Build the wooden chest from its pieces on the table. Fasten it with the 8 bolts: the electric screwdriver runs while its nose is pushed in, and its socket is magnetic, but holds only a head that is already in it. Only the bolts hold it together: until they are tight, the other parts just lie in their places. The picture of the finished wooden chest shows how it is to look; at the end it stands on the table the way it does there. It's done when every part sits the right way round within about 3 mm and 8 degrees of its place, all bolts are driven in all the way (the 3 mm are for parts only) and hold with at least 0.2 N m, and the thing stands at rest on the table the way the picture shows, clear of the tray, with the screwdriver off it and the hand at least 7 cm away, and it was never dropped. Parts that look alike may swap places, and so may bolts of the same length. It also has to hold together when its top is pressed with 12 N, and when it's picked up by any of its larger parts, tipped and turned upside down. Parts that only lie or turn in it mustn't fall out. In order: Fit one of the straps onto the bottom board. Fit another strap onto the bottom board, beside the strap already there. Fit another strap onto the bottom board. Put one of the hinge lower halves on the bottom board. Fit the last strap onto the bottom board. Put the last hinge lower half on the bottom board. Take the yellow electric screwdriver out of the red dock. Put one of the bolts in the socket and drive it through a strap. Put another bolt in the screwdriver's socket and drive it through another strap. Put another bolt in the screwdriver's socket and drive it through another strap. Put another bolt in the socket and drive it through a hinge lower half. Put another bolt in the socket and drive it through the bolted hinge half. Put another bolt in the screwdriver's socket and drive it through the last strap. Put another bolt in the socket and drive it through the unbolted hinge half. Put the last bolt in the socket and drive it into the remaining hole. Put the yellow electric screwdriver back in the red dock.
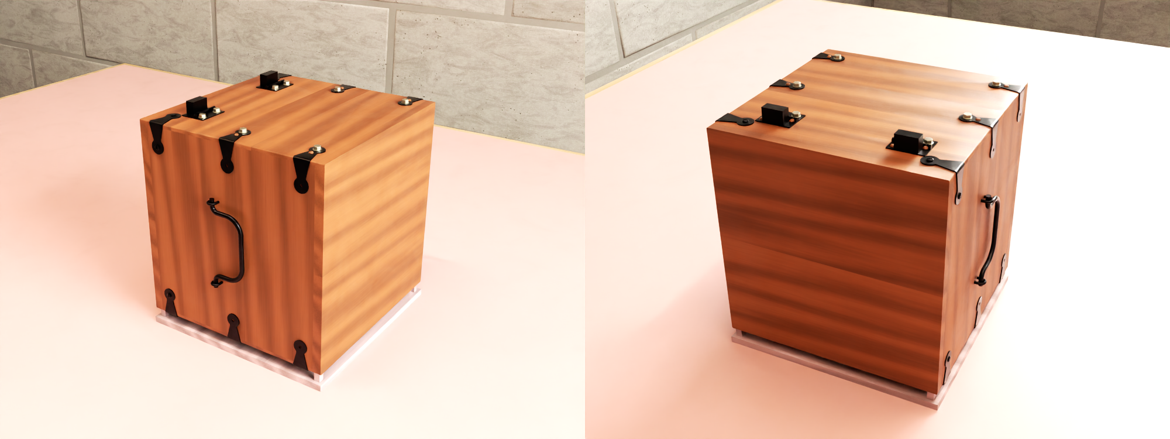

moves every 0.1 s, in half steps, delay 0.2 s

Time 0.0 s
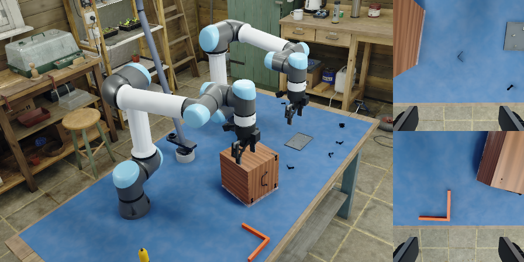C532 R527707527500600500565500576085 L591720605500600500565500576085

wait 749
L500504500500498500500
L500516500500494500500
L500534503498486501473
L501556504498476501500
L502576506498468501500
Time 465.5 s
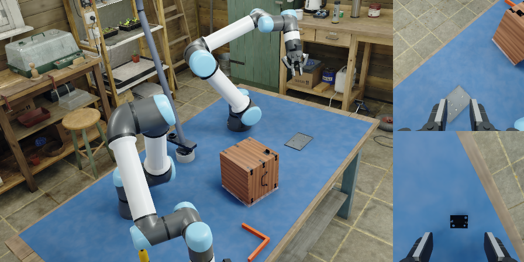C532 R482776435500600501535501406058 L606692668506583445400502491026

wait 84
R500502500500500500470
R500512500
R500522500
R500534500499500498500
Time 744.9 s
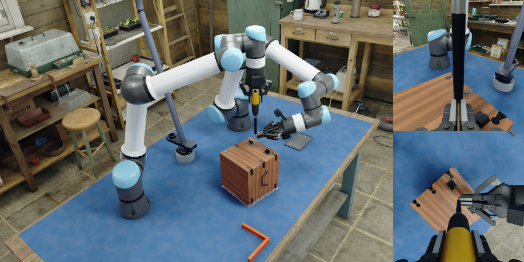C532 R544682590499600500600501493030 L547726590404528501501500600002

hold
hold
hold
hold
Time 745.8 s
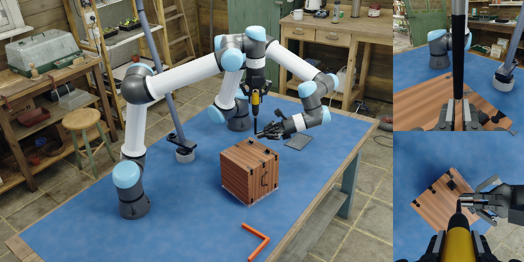C532 R544683590499600500600501493030 L548726590404528501501500600008

R494496489 L543524533488504484500
R490500477 L552534548483506478500
R484506459 L555542561480510470500
R478514441 L554546570478512464500
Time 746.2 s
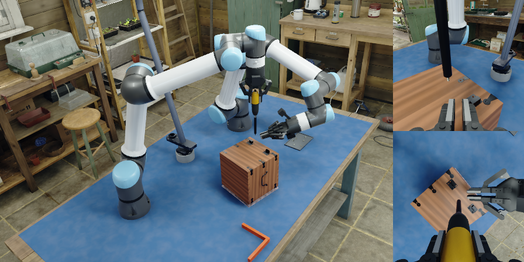C532 R544682589499600500600501493030 L555730594406533501503505600008

R473518422 L553548573476514463500
R469524413 L554550574476516463500
R467526414 L554550574478518461500
R468526419 L554550574480520460500
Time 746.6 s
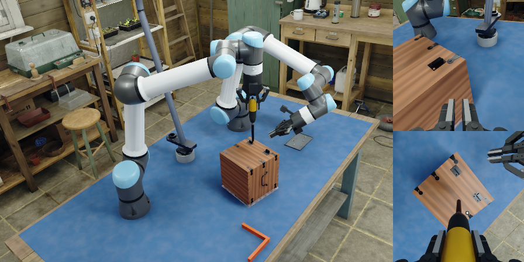C532 R540685577499600500600501493030 L567739608416554501513520597008

R475528431 L554550574482520461500
R481530446 L554550574482522461500
R489528466 L554548574484524462500
R494524482 L556546573485524461500
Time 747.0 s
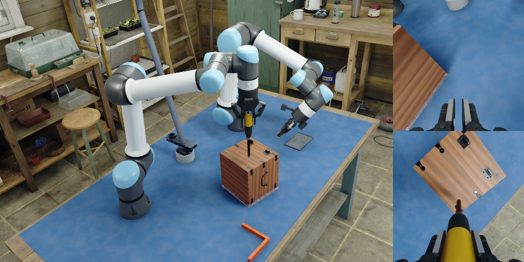C532 R533691559499600501600501493030 L579751625433574500532529590008

R498518494 L559548573487524460500
R499510498499500498500 L559548573490526460500
L557548575491526462500
L557546575492528460500
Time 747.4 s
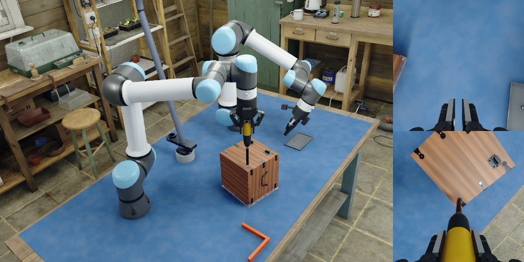C532 R531697554499600500600501493030 L591761640455589500554528579008

L557546575495528461500
L553546573496526462500
L545548562498522468500
L535550549499518473500
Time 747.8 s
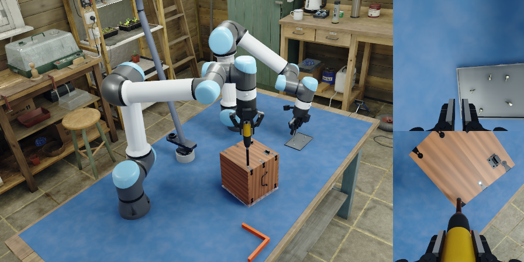C532 R531697554500600500600500493030 L603771657480598500575515565008

L524544532501512482500
L513538517501508489500
L505528506
L500518503
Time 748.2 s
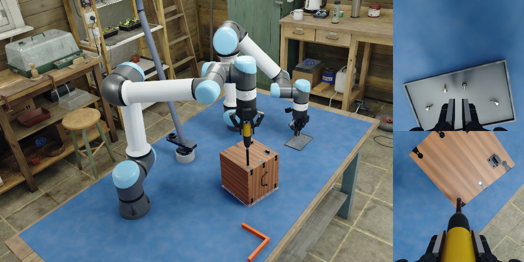C532 R531697554500600500600500493030 L611782667497600500584502554008

hold
hold
hold
hold
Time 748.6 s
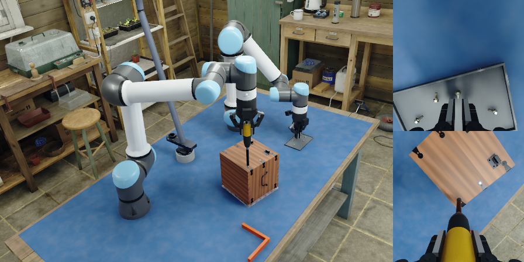C532 R531697554500600500600500493030 L612786668499600501585500553008

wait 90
L499504498
L500508497
L502510499
L500510500
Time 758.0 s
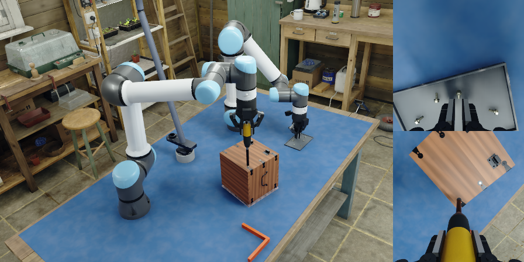C532 R531697554500600500600500493030 L612786668500600501585500553008

L498508501
L500506500
hold
L500502500
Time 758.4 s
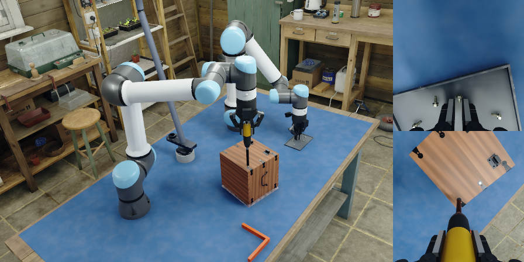C532 R531697554500600500600500493030 L612788668500600501585500553008

hold
hold
hold
hold
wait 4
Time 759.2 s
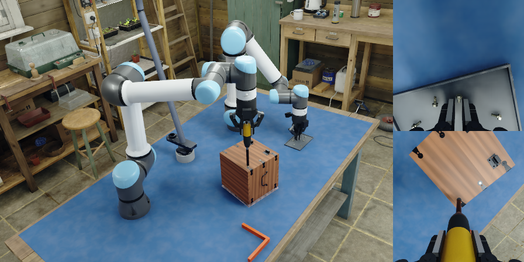C532 R531697554500600500600500493030 L612788668500600501585500553008

hold
hold
hold
hold
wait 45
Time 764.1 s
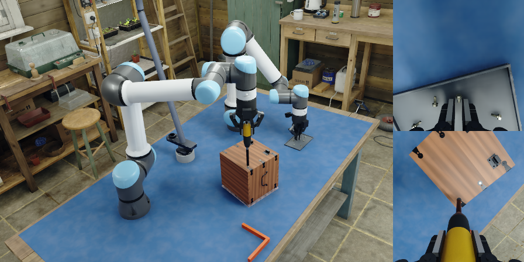C532 R531697554500600500600500493030 L612788668500600501585500553008

hold
hold
hold
hold
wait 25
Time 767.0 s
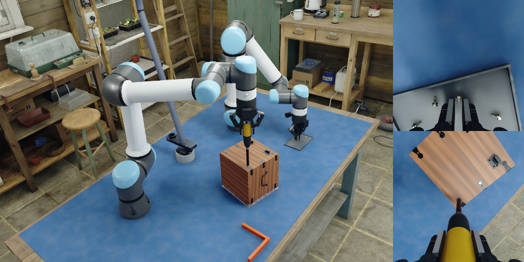C532 R531697554500600500600500493030 L612788668500600501585500553008

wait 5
L500500500500500500495
hold
hold
hold
hold
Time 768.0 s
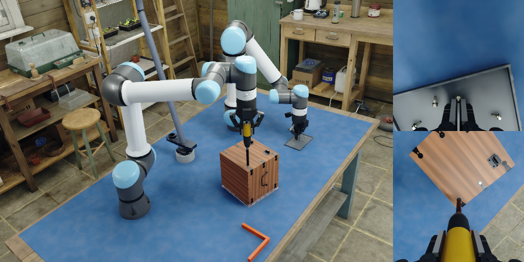C532 R531697554500600500600500493030 L612788668500600501585500553002

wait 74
R500500500
hold
R500502500
R500502500
R500502500
R500502500
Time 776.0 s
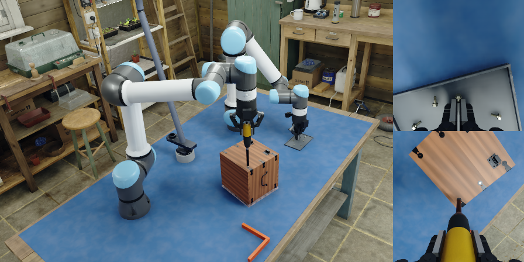C532 R531698554500600500600500493030 L612788668500600501585500553002

R500502500
R500502500
R500502500
hold
